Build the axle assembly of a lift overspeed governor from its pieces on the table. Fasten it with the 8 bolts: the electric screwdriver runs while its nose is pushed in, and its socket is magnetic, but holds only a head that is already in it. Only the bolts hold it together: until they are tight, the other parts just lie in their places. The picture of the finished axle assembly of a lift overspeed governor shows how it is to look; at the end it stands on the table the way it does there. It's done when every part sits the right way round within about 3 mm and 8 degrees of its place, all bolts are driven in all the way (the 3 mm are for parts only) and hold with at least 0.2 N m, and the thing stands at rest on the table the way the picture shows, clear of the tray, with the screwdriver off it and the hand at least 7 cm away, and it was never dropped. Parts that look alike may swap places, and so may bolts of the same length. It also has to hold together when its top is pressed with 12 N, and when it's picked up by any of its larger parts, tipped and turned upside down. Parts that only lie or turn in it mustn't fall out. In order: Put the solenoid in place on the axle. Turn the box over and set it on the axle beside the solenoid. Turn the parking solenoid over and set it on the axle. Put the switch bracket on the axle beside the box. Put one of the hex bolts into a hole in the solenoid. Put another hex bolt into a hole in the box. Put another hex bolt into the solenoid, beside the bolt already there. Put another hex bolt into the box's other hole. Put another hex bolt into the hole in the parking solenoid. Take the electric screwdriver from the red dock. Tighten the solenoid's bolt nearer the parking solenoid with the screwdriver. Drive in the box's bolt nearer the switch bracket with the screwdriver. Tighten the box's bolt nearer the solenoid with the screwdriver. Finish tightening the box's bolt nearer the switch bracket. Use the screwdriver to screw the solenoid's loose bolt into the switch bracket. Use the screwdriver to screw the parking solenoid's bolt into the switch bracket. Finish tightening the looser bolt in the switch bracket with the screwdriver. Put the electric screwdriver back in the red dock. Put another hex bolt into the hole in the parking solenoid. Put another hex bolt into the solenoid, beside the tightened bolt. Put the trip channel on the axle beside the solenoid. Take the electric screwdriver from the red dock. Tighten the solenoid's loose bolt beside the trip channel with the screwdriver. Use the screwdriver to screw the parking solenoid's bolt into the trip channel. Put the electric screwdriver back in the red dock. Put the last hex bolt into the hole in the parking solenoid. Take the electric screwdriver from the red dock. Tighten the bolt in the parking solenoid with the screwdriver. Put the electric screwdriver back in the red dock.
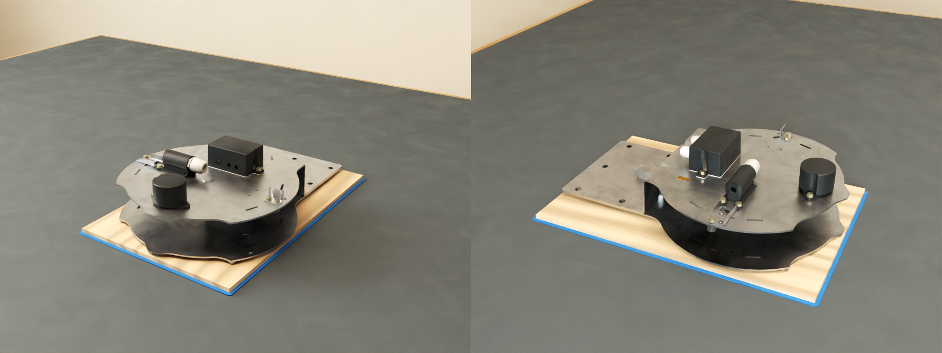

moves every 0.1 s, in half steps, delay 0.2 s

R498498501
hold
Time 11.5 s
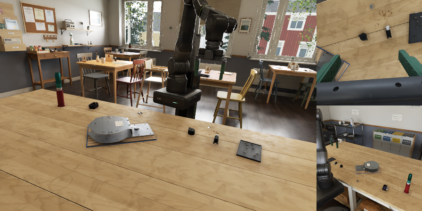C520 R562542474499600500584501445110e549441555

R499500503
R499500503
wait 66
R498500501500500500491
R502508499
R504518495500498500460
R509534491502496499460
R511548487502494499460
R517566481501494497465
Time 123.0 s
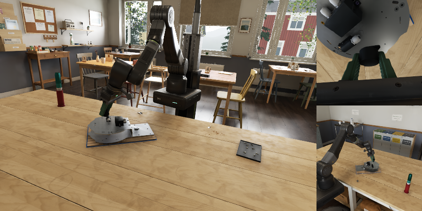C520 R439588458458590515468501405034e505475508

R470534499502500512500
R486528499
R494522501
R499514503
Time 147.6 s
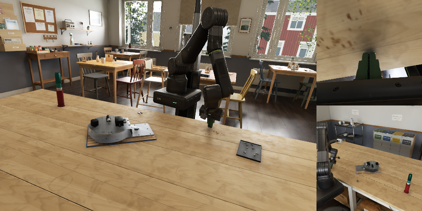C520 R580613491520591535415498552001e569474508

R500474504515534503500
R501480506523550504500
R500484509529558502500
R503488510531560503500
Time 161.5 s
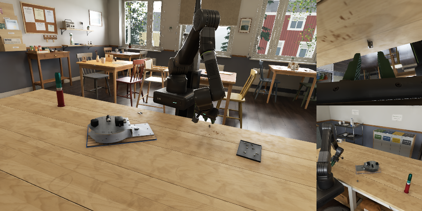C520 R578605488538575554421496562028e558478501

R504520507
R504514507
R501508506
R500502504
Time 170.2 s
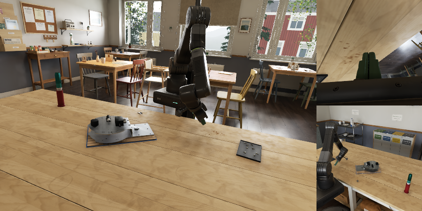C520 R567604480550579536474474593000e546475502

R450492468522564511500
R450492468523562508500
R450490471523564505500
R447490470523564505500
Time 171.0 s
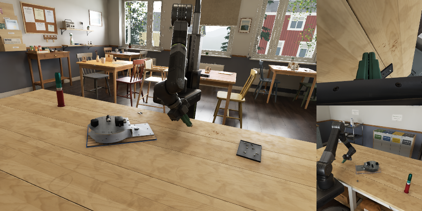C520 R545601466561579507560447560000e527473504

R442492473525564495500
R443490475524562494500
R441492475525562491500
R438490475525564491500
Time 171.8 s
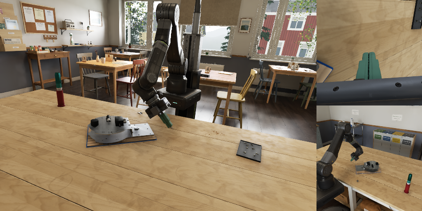C520 R519598453561576478569436467000e510473508

R436492478522562481500
R434492479521562479500
R433490482521562479500
R431488483520562478500
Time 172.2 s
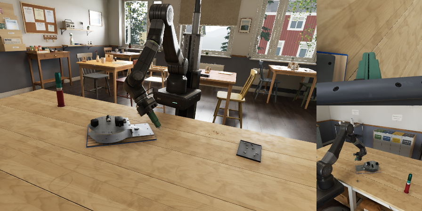C520 R506597448556574464536438430000e503473511

R431490483518560474500
R430492484517560472500
R429490487517560472500
R430488488516560471500
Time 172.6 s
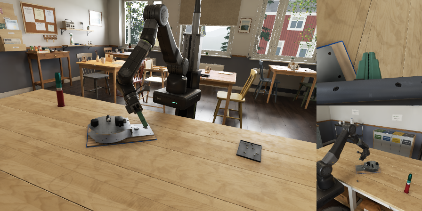C520 R491595444549572450490448415000e496474513

R428490489513560470500
R427492492512560468500
R428490494511558466500
R431492495511558466500
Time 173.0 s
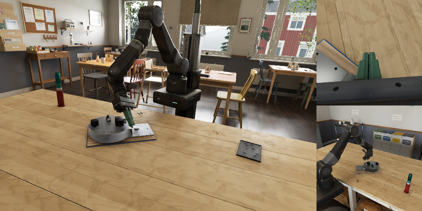C520 R475593441539569439443466425000e490475516

R438496495509556467500
R448502497506548469500
R461510499503532480500
R475516500501516490500
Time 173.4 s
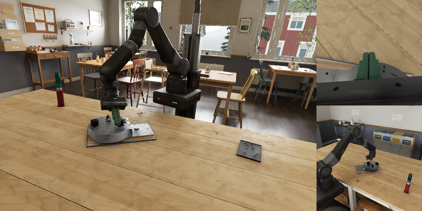C520 R460592439528566430411490455000e485477519

R488518500501506497500
R496516500
R498510501
R501506502
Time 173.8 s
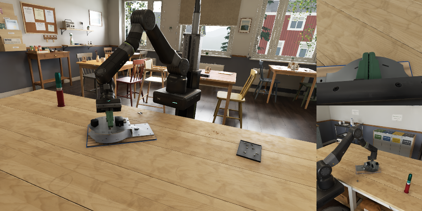C520 R454595439523564427405500470000e481480519

hold
hold
hold
hold
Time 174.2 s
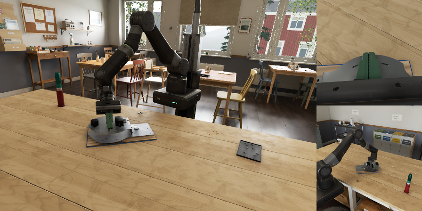C520 R454597439523564427405500470000e480481518

hold
hold
hold
hold
R501500502
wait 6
R503500501500502500500
R502504499
R502506499499502498500
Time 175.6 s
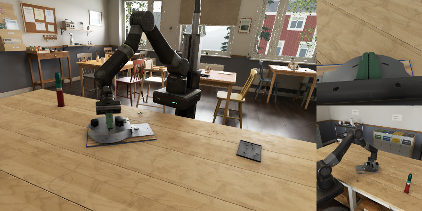C520 R453597439523564427405500470000e480481518

R500508500
hold
R501502502
hold
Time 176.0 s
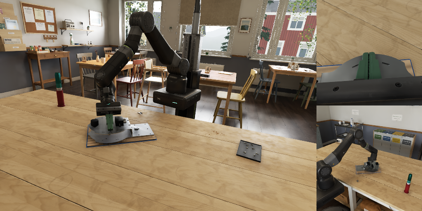C520 R454599439523564427404501471000e480482518

hold
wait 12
R503500501
R503498501501500502514
R503498501500500500507
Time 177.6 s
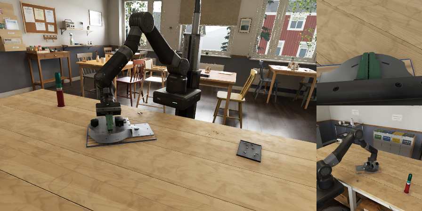C520 R453599439523564426404501471000e479483518

R502498499500500500500
R500498500500500500496
R501498502500500500503
R501498502
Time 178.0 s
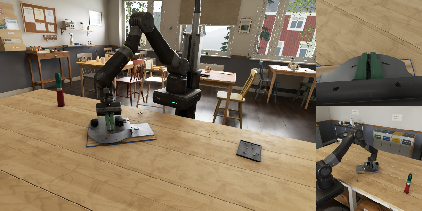C520 R454599438522564426404500471004e479483518

R501498502500500500515
hold
hold
hold
hold
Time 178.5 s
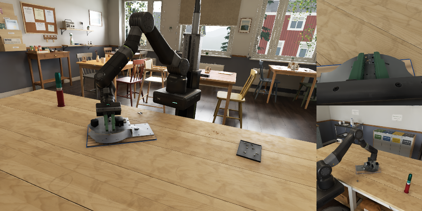C520 R454599439523564426404501471019e479483518

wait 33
R500494504
R499490507
R499482510
R499474510
R500464512
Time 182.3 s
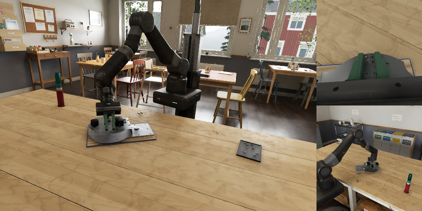C520 R453598439523564426404501471019e480482518

R500458512
R499458507
R499464503
R501472502
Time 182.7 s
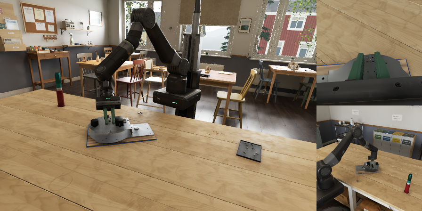C520 R453591441523564426404501471019e482477522

R503482501
R503490501
hold
hold
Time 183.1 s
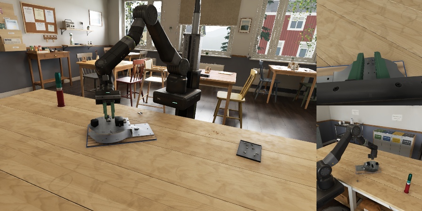C520 R452585442522564426404501471019e484473524

hold
hold
B499504500
B497514500
B494529500
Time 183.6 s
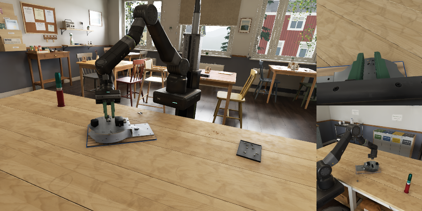C520 R453585442523564426404501471019e484473524

R506498499 B491542500
B489552500
B488556500
B488556500
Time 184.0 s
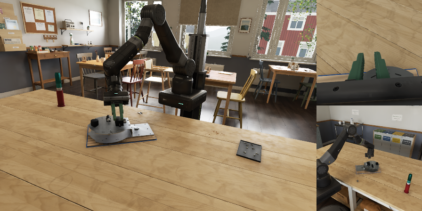C520 R466585437523564427404501471019e494473520

B489550500
B491540500
B494527500
B498512500
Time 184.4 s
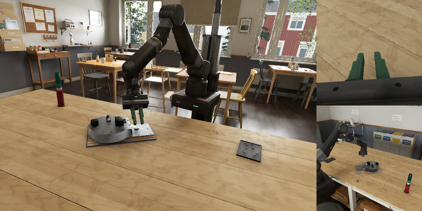C520 R488585428522564427404501471019e516473511

hold
hold
hold
hold
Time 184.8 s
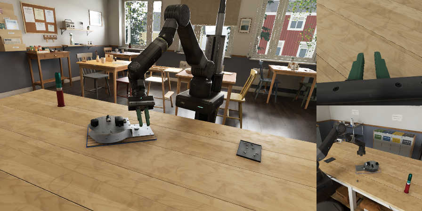C520 R492585426523564427404501471019e523473508

hold
hold
hold
hold
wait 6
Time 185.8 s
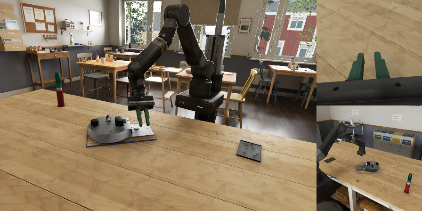C520 R492585426523564426404501471019e523473508

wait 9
R505498502
R515500503501496502500
R530502504502492504509
R547504506502486504500
R567508509505482504523
R585512510506476506500
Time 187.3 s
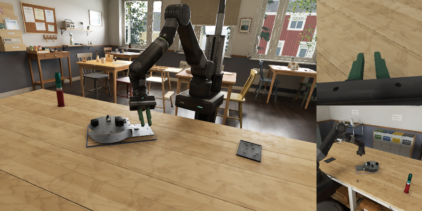C520 R495585427524565428405500468019e524472508

R598512512507472508515
R604514511508470510500
R606514510508470510514
R607514512508470510500
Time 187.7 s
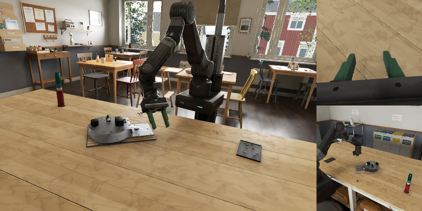C520 R512588429533569435412497453058e531470506

R605514513508468510514
R605514513507468508500
R605512513507470508515
R606514515507470508500
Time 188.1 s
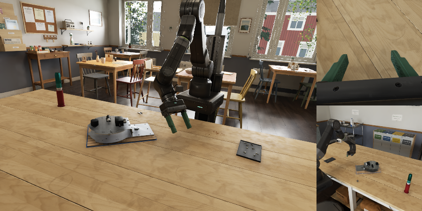C520 R535591431541575447425494434086e542467502

R606514515508470510509
R603516514508470510500
R603516514507468508500
R604518516507468508500
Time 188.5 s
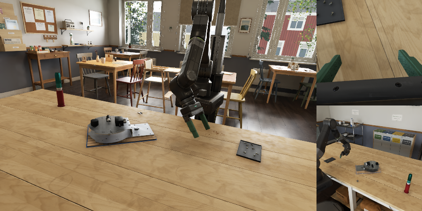C520 R557595433546580461442494419110e554466498

R604516516508470510500
R602514515508470510500
R600512516507470508500
R597512515507470508500
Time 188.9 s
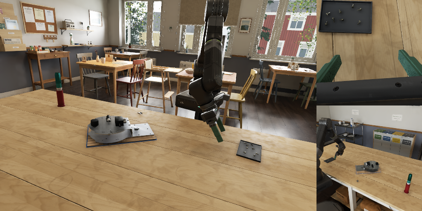C520 R580599436548585477463495407110e568467494

R587512514507472508500
R575512511506478506500
R557508508503484505500
R538502507502488504500
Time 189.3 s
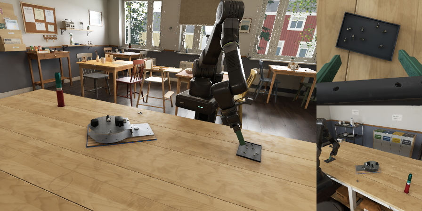C520 R601602439546589492485499401110e583469491

R523500505501492502500
hold
hold
hold
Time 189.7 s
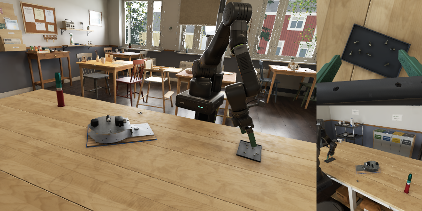C520 R610603440543590498494500400110e590470491

hold
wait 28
B499506500
B496520500
B493534500
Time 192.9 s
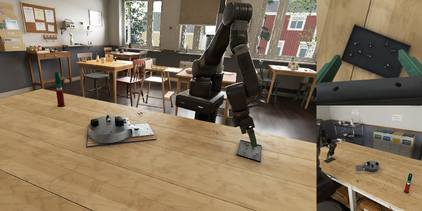C520 R610603440543590498495500400110e590470491

B491540500
B492534500
B495520500
hold
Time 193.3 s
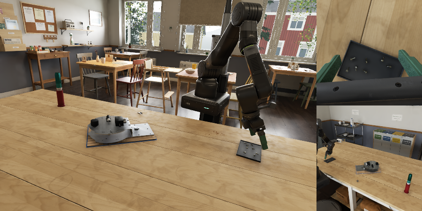C520 R622603435543590498495500400110e601470486

hold
hold
hold
hold
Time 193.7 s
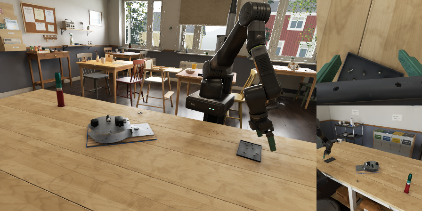C520 R626603434543590498495500400110e606470485

hold
hold
hold
hold
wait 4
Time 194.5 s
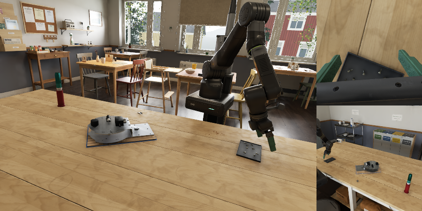C520 R626603434543590498495500400110e606470485

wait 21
R499498503500500500460
R497500504500500496460
R494500506499500489460
R489502509499500478500
R483502511498500467500
R475504514498500455460
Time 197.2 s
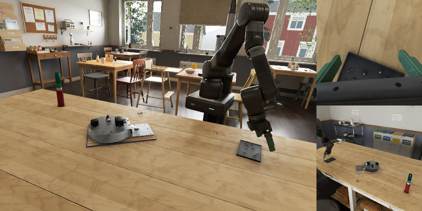C520 R626603434548588498495500400100e605471484

R473506517498500446460
R474508514496500443460
R475512514495500446460
R481516511498500462470
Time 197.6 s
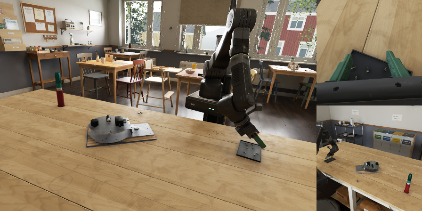C520 R621605437575566496495501400053e590478477

R487518509
R494516506
R497514504
hold
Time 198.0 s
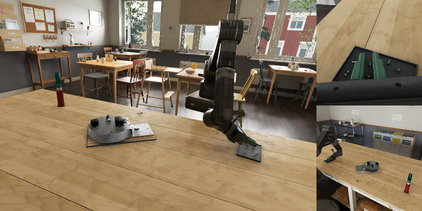C520 R617609439587549496495500400013e578490470

hold
hold
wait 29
R499500503499498498500
R499504503499496498500
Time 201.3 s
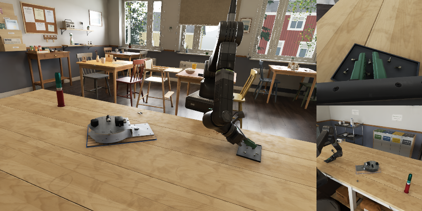C520 R617610439587549496495500400013e577491469

R499506503499494498500
R501508502500492500500
R501510502500492500500
R501506502
